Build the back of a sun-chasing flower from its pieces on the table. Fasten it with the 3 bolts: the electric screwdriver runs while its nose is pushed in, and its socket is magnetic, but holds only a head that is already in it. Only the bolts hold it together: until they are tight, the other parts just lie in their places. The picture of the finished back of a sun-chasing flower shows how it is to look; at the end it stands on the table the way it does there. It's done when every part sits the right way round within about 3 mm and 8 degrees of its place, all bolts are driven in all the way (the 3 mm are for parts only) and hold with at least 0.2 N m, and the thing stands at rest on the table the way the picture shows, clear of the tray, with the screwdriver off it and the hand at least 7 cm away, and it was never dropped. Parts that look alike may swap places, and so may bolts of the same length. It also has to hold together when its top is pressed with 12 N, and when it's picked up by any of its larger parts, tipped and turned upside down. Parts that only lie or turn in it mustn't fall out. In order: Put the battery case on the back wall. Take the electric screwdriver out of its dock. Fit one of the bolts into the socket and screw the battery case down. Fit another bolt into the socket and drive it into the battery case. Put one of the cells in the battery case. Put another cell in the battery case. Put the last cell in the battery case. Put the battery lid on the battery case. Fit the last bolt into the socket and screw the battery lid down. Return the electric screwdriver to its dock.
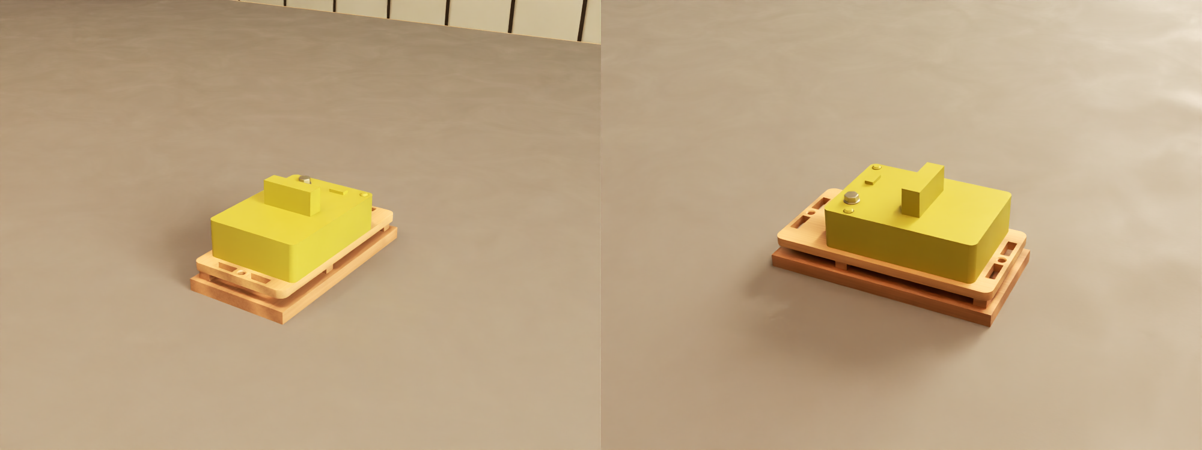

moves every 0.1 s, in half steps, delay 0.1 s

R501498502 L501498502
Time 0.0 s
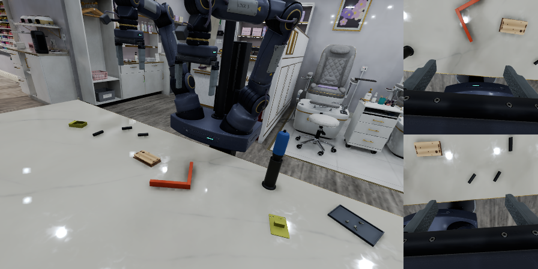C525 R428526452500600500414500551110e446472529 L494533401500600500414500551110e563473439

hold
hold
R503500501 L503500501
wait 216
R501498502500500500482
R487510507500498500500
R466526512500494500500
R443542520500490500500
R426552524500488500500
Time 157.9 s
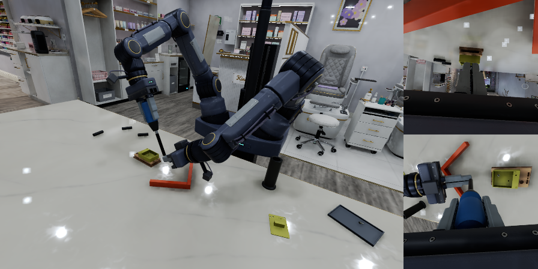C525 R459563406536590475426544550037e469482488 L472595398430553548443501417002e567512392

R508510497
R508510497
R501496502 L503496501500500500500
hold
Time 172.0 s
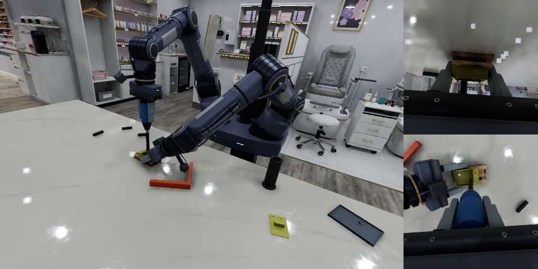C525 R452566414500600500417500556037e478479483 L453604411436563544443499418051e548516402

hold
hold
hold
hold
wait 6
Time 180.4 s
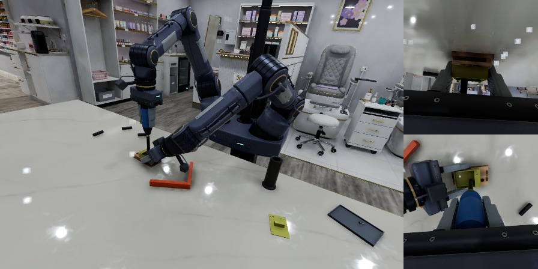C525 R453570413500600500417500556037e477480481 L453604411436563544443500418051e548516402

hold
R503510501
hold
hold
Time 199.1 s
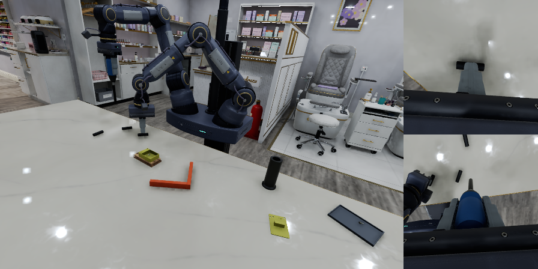C525 R396539481500600500417500556037e438472546 L434602461499600501406500466000e492493478

L501508504
L503510501
L503510501
L503498501
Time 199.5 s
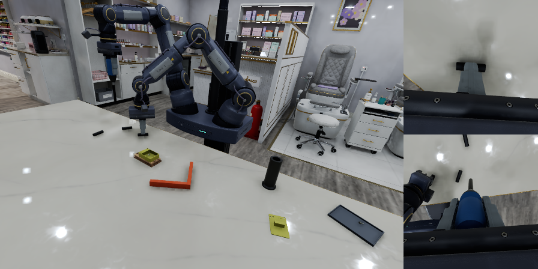C525 R396539481500600500417500556037e438472546 L434603462500600500406500467000e491494479

L502498499
hold
hold
hold
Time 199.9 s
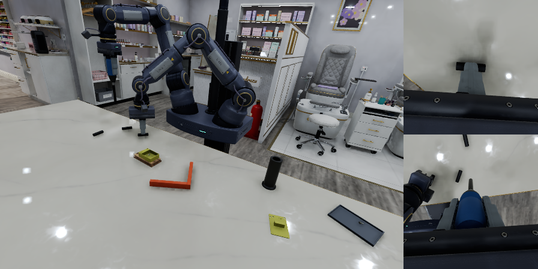C525 R396539481500600500417500556037e438472546 L434603461500600500406500467000e491494479

hold
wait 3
L503500501
L501502502
L500504506
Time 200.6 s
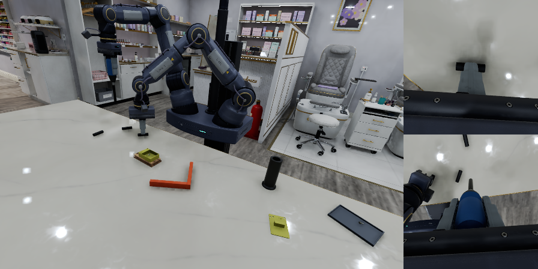C525 R396539481500600500417500556037e438472546 L434603461500600500406500467000e491494479

L498504511
L497504516
L497504516
hold
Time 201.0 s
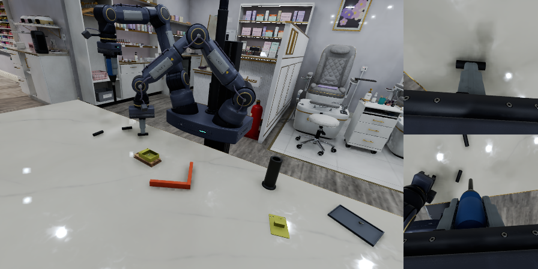C525 R396539481500600500417500556037e438472546 L433603464500600500406500467000e491494480

L501502504
L503500501
L503498501
L502492499
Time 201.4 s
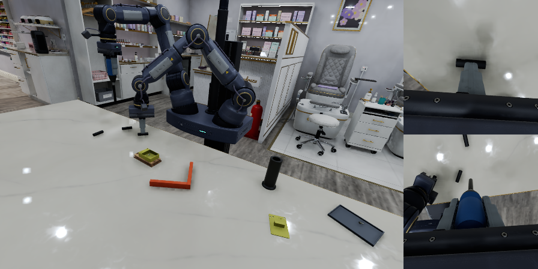C525 R396539481500600500417500556037e438472546 L433603465500600500406500467000e491494480

L502486499
L501484491
L502484482
L501486474
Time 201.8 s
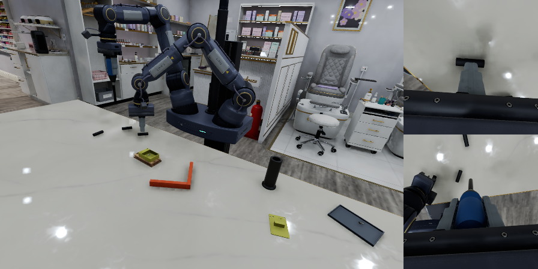C525 R396539481500600500417500556037e438472546 L433601463500600500406500467000e491493480

L502486476
L503492484
hold
hold
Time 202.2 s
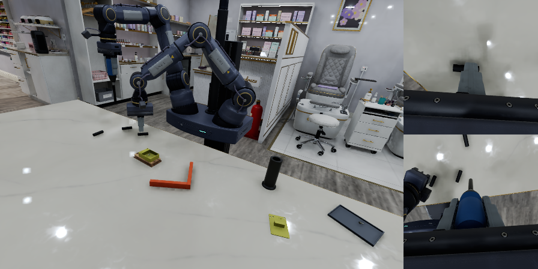C525 R396539481500600500417500556037e438472546 L433599459500600500406500467000e492493478

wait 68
L502498506500500500540
L503498514500500500540
L505498520498500501540
L504498522498500501540
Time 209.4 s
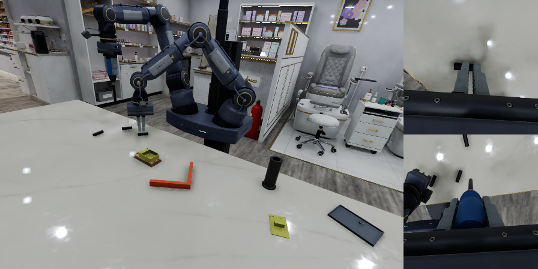C525 R396539481500600500417500556037e438472546 L433599461500600500406500467013e492493478

L504498518497500499540
L504498511500500500527
hold
L503498501500500500500
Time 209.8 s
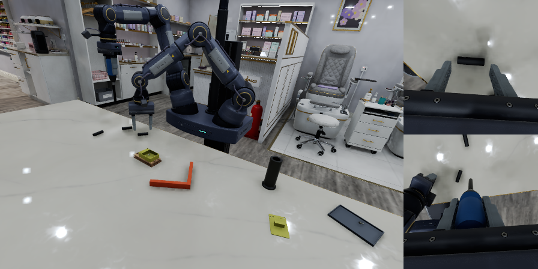C525 R396539481500600500417500556037e438472546 L433599464500600499406500467062e492492481

L502504499
L502512499
L504520499
L502522499
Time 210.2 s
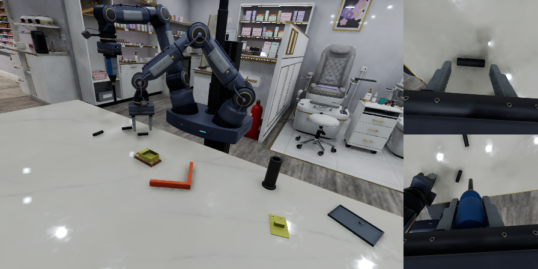C525 R396539481500600500417500556037e438472546 L433601464500600499406500467062e492493481

L502518499
hold
L503502501
hold
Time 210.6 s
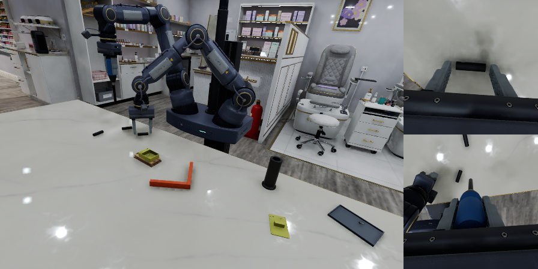C525 R396539481500600500417500556037e438472546 L433604464500600499406500467062e490494481

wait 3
L503498501500500500495
hold
L502498499500500500495
hold
L502498499501500502495
hold
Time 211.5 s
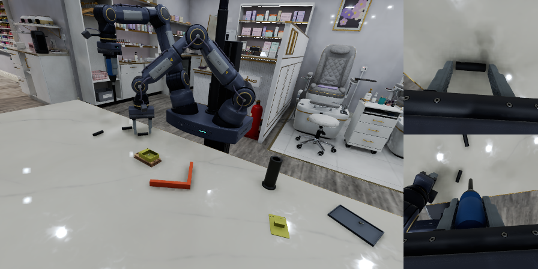C525 R396539481500600500417500556037e438472546 L433604464501600499406500467057e490494481

L503498501
hold
L503500501500500500495
L503500501500500500495
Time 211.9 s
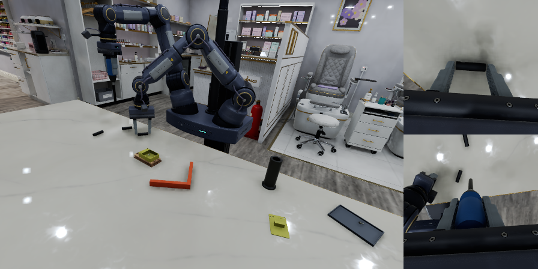C525 R396539481500600500417500556037e438472546 L433604464500600499406500467050e490494480

L503498501500500500495
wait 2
L502498499500500500495
hold
L502500499500500500504
hold
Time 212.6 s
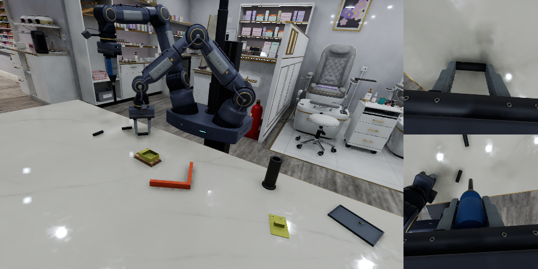C525 R396539481500600500417500556037e438472546 L433604464500600499406500467048e490494480

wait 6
L503488501
L503472501
L503450497500512500500
L507434489500530500500
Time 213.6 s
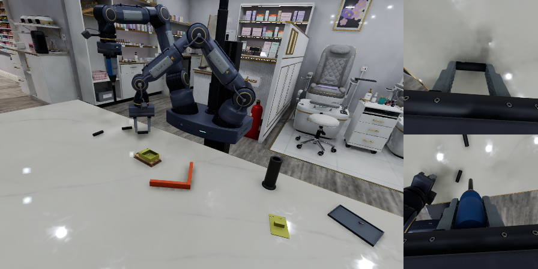C525 R396539481500600500417500556037e438472546 L433601464500600499405500468048e491493481

L510434480500546500500
L513452472500556500500
L515474469501562497500
L515486469501566497500
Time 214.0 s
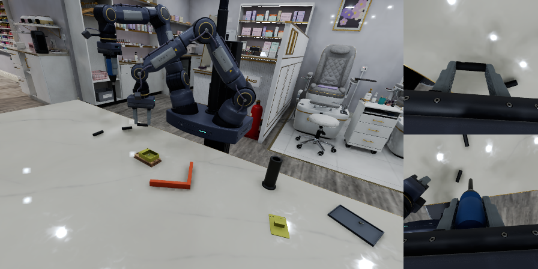C525 R396539481500600500417500556037e438472546 L435590459500600499400500501048e498488476

L513494472500566500500
L515496471500564500500
L515496471502564499500
L515496471502566499500
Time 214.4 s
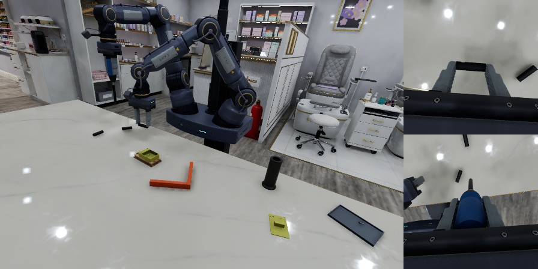C525 R396539481500600500417500556037e438472546 L437589453501600500411501546048e501487468

L515494471502564499500
L515496471500566500500
L515496469500564500500
L513496472500566500500
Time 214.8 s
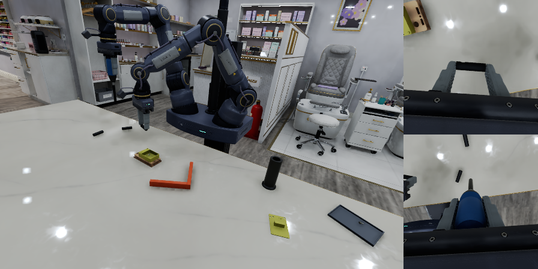C525 R396539481500600500417500556037e438472546 L440588447501600500442500581048e504487460

L513494472502564499500
L515494471503566501500
L515496471503564501500
L515498471500564500500
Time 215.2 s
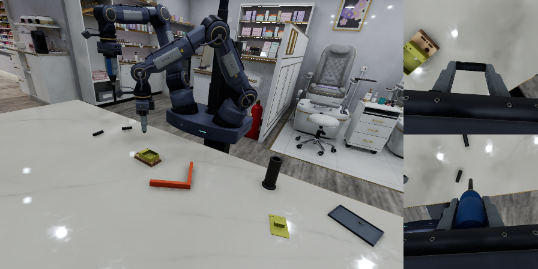C525 R396539481500600500417500556037e438472546 L442587441501600501484499599048e508488453

L513498472500564500500
L513496472500566500500
L515496471503566501500
L515496471503564501500
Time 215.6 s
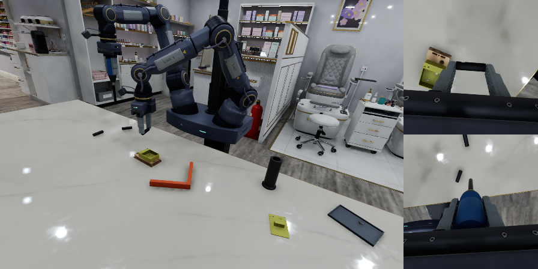C525 R396539481500600500417500556037e438472546 L445587435501600501530499595048e512490446

L515496469501566502500
L513494470500566500500
L513494472500566500500
L513496472503564501500
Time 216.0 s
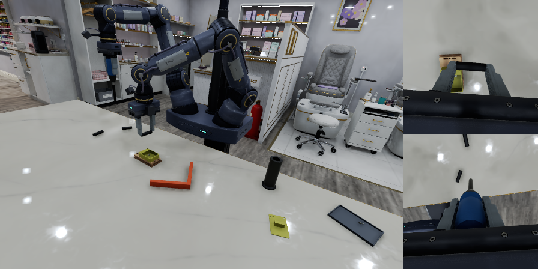C525 R396539481500600500417500556037e438472546 L447586429501600501570498571048e516492440

L515498471503564501500
L517498469501566502500
L515496471501566502500
L515496471501566502500
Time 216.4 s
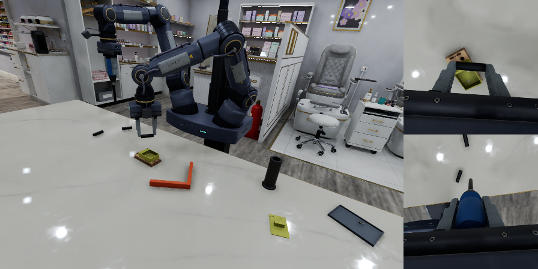C525 R396539481500600500417500556037e438472546 L450586423501600502595499533048e519495434

L513496472503564501500
L513496472503564501500
L513496472501566502500
L513498472501566502500
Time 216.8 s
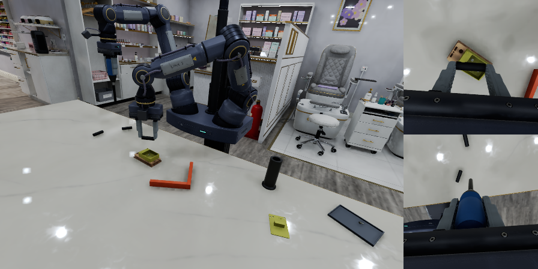C525 R396539481500600500417500556037e438472546 L452585417501600503599499487048e523497429

L513506472501562502500
L512516475501554502500
L510528481501540502500
L506536492500520500500
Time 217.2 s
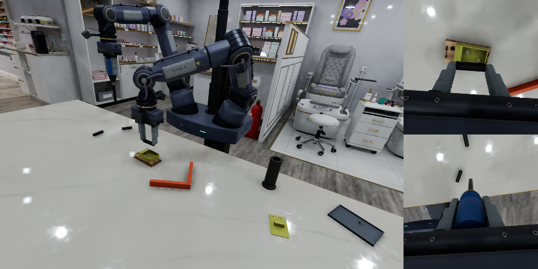C525 R396539481500600500417500556037e438472546 L455587411501600502585501448048e526501425

L503530501
L501514504500500500500
hold
hold
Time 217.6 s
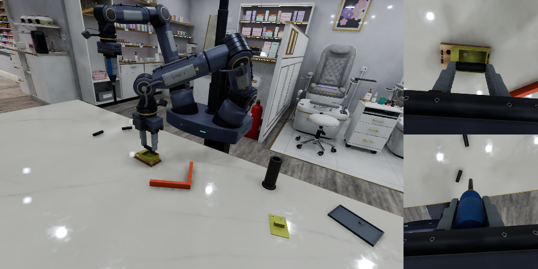C525 R396539481500600500417500556037e438472546 L455592411501600503583500444048e525504423

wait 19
L502500499
L502504499496500495500
L503510497492500490500
L502512499492500488500
L504510499492500488500
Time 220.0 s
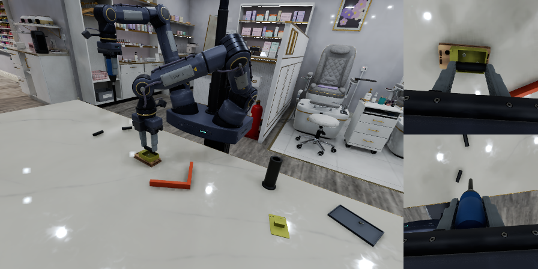C525 R396539481500600500417500556037e438472546 L455594410504600500583497444048e523504424

L502506499
hold
hold
hold
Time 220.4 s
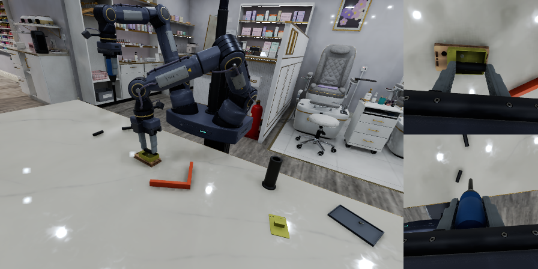C525 R396539481500600500417500556037e438472546 L455595410510599497582490444048e520505425

hold
L503498501
L503500501
L503504503
L503508503
L501506502501500504500
L501504502505500507500
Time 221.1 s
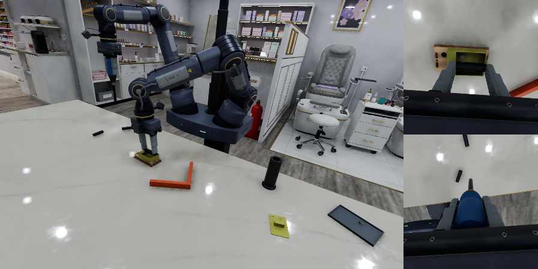C525 R396539481500600500417500556037e438472546 L455596410510599497582490444048e520505425

L501502502508500510500
L503502501508500512500
L502504499506500511500
hold
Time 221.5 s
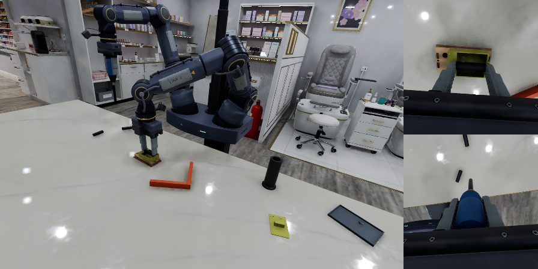C525 R396539481500600500417500556037e438472546 L455597410504600501583498444048e523506423

hold
L503500501
hold
hold
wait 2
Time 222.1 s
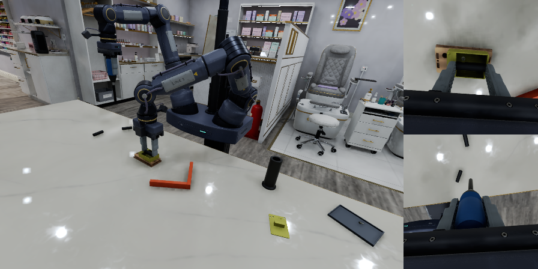C525 R396539481500600500417500556037e438472546 L455598410501600502583500444048e524506422

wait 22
L501500502
hold
L501502502
hold
L503502501
L503502501
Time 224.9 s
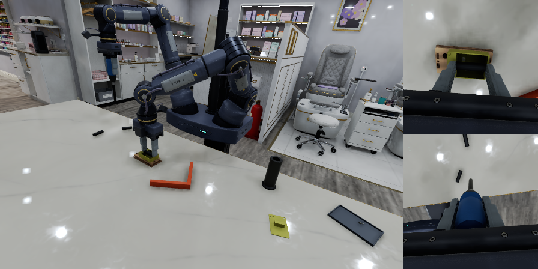C525 R396539481500600500417500556037e438472546 L455598410501600502583500444048e524506422

L503504501
L503504501
L501504502
L503498501
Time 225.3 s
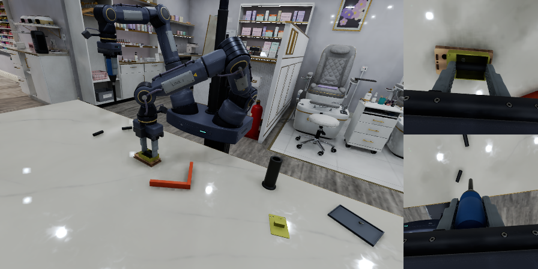C525 R396539481500600500417500556037e438472546 L455599411501600502583500444048e524506422

hold
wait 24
L500498500
hold
hold
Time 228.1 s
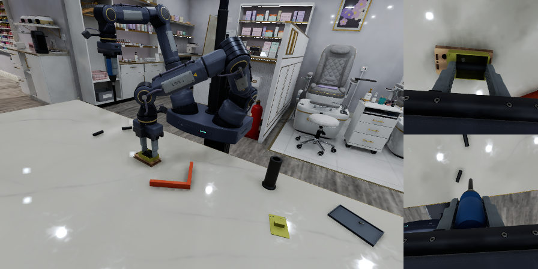C525 R396539481500600500417500556037e438472546 L455599410501600502583500444048e524506422

L502498499
hold
L502500499
L503502501
L503504501
L503498501
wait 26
L502498499500500500514
L502498499500500500506
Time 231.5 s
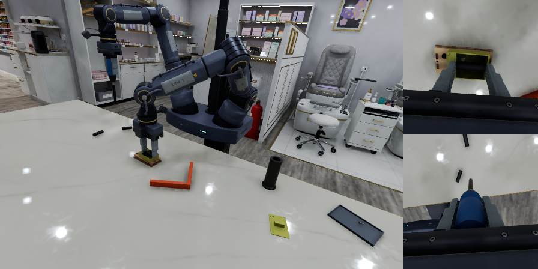C525 R396539481500600500417500556037e438472546 L455599410501600502583500444048e524507422

hold
hold
L503494501500500500495
L503478501500500500497
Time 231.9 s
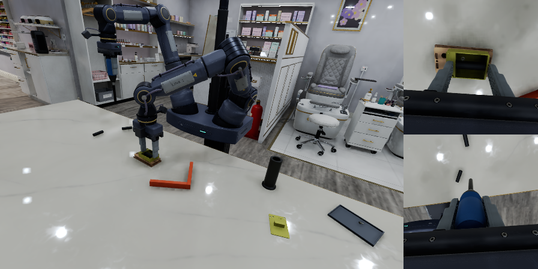C525 R396539481500600500417500556037e438472546 L455599410502600502583500444054e524507422

L501464502
L501456502
L503460501
L503476501
